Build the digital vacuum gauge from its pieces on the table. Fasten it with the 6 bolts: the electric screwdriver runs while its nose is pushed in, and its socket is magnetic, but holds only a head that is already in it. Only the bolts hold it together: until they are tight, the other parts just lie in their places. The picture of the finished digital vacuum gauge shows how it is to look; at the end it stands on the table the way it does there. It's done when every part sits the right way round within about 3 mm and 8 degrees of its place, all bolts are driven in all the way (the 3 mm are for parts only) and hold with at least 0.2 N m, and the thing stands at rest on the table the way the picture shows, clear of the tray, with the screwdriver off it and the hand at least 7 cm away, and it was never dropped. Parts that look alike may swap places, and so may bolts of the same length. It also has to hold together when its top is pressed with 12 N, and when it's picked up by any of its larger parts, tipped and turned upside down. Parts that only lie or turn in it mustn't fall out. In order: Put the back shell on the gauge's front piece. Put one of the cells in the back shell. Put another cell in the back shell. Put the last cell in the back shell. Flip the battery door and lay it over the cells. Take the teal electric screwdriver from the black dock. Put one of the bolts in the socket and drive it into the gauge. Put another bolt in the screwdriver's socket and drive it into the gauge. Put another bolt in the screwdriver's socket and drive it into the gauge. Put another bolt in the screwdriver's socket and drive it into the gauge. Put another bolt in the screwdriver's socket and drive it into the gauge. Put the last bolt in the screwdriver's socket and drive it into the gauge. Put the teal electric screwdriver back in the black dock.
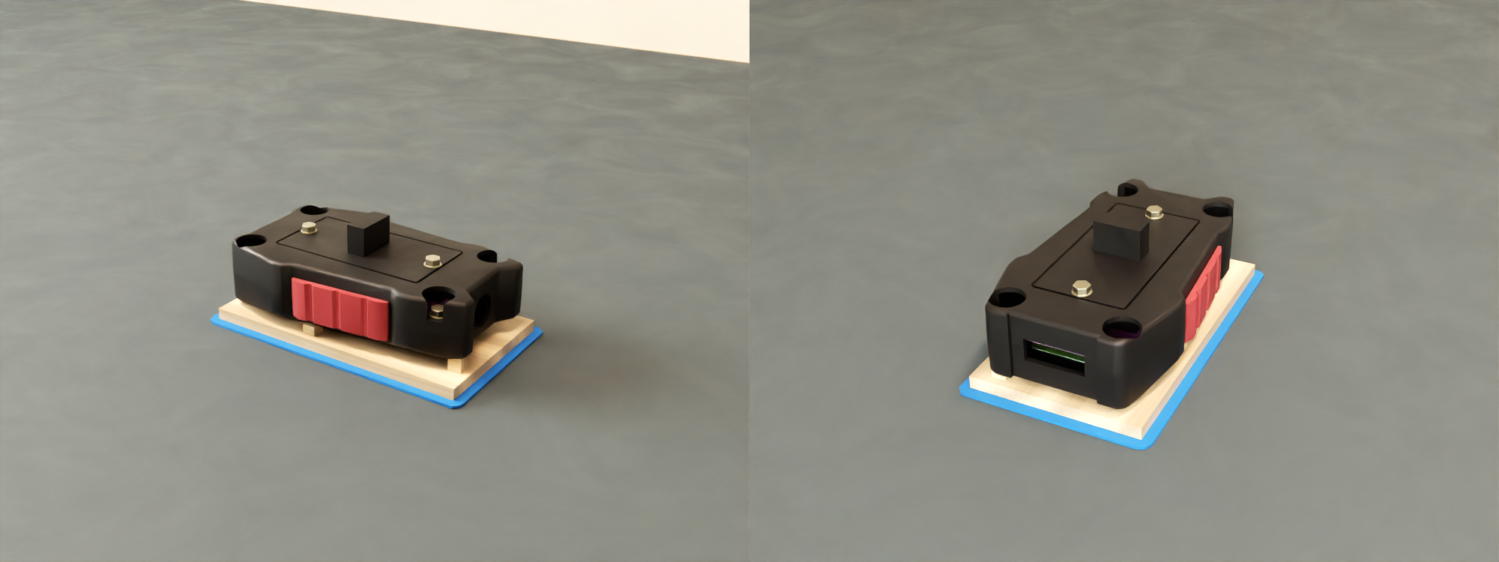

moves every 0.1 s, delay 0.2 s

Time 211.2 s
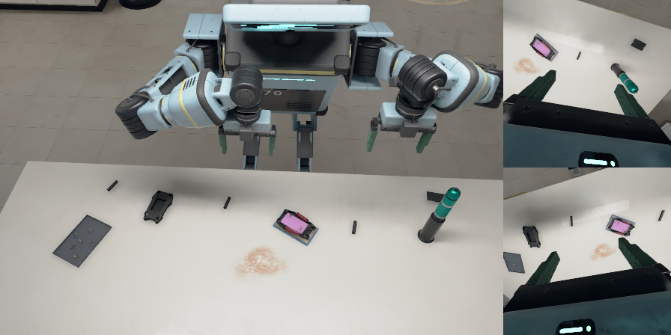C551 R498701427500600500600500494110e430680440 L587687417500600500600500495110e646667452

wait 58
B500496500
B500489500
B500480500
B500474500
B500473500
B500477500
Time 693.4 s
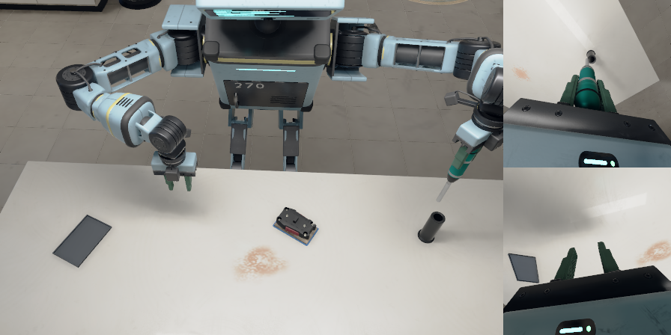C551 R450734423500600500600500494040e385678465 L624684403499600500584501554032e645660470

L507533501500498500500
L502533501
L500533501
L500532500
L500530500e502506504
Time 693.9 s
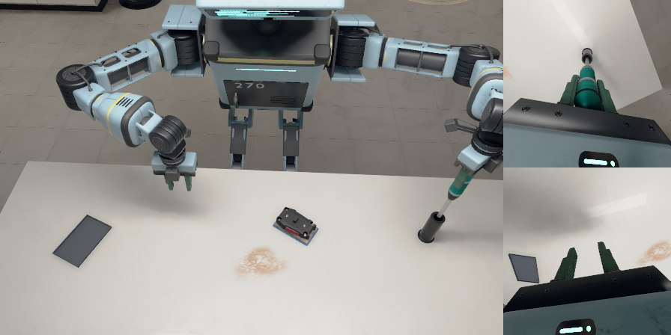C551 R450734423500600500600500494040e385678465 L630703403500600500580500560032e649669475

L500527500
L499522500
R500499500 L499516500
L500511500
L501504500
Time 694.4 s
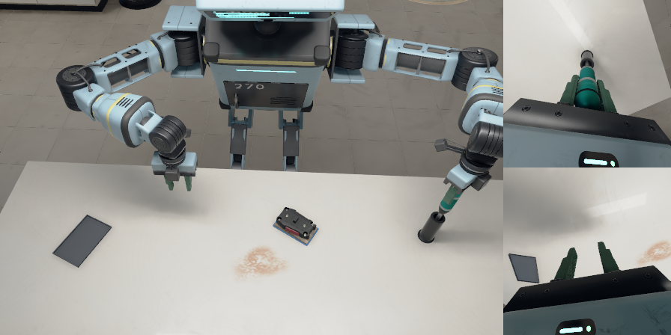C551 R450734423500600500600500494040e385678465 L630719403499600500580500560032e650673476

hold
hold
hold
hold
L499501500
L499503500
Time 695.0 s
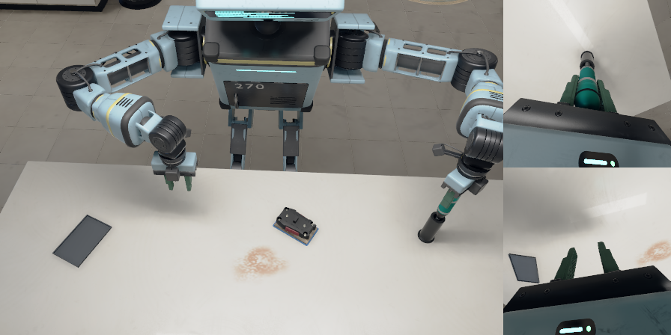C551 R450734423500600500600500494040e385678465 L630722403499600500580500559032e651674477

L499504500
L500504500
L500504500
L500504500
L500504500
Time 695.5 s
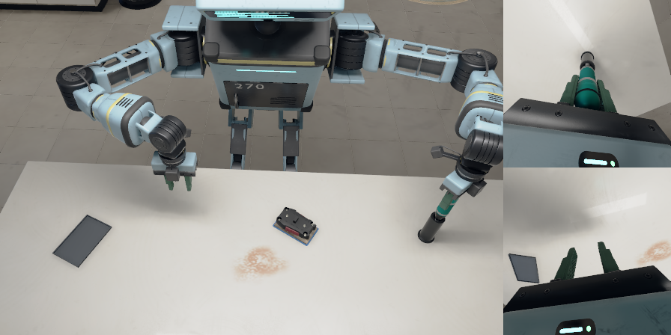C551 R450734423500600500600500494040e385678465 L630724402499600500580500560032e651674477

L500504501
L500503501
L500501500
L500501500
L499501500
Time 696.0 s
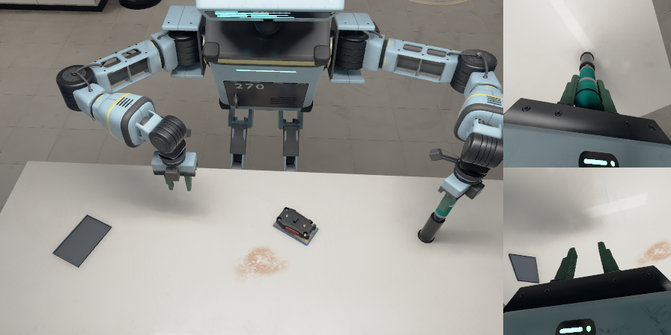C551 R450734423500600500600500494040e385678465 L630727403500600500580500560032e651675477

L499501500
L500501500
L500502500
hold
L500499500
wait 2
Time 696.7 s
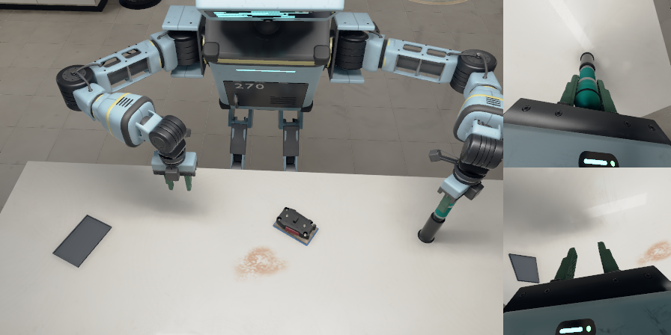C551 R450734423500600500600500494040e385678465 L630727403500600500580500560032e651675477

hold
hold
hold
L500500499500500500528
hold
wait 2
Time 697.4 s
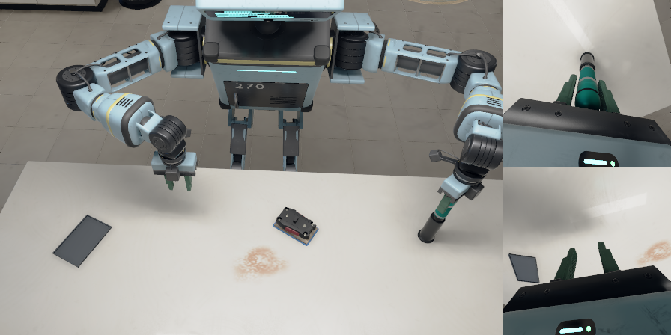C551 R450734423500600500600500494040e385678465 L630727402499600500580500560038e651675477

hold
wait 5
L500497500
L500493500
L499486500
L499478501
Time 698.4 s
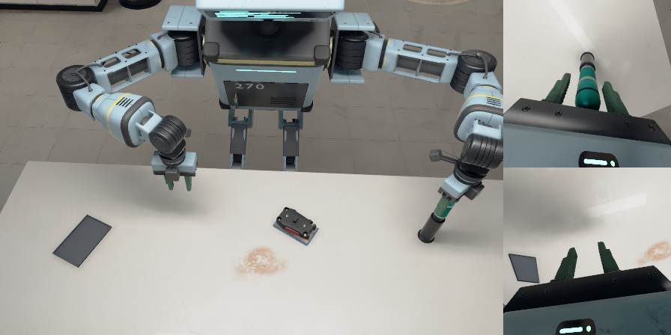C551 R450734423500600500600500494040e385678465 L630727402499600500580500560060e651675477

L500470501
L501466501
L500466500
L499469499
L499475499
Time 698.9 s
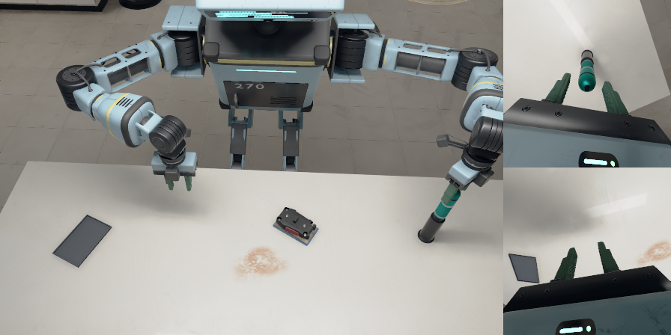C551 R450734423500600500600500494040e385678465 L630712403499600500580501560060e650672476

L500483500
L500491500
hold
hold
hold
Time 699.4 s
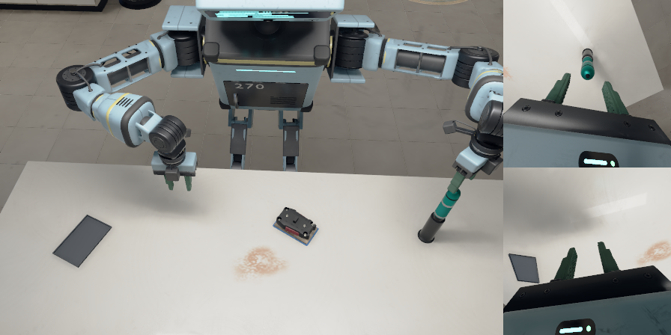C551 R450734423500600500600500494040e385678465 L630703403499600500580501559060e649669474

hold
hold
hold
hold
hold
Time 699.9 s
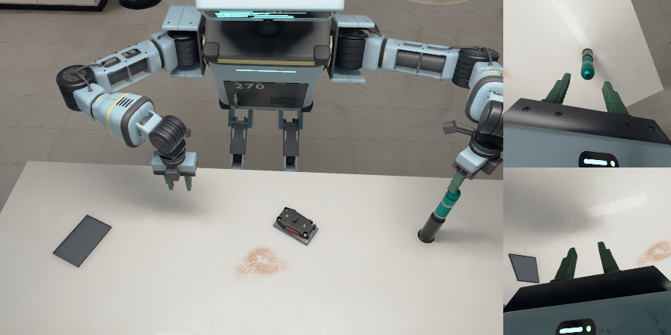C551 R450734423500600500600500494040e385678465 L630703403499600500580500560060e649669474

hold
hold
hold
hold
hold
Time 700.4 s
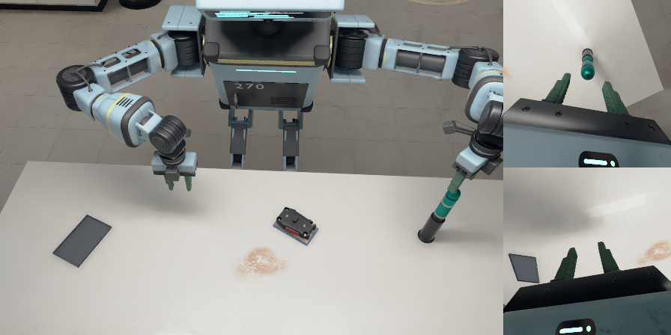C551 R450734423500600500600500494040e385678465 L630703403499600500580500559060e649669474

done
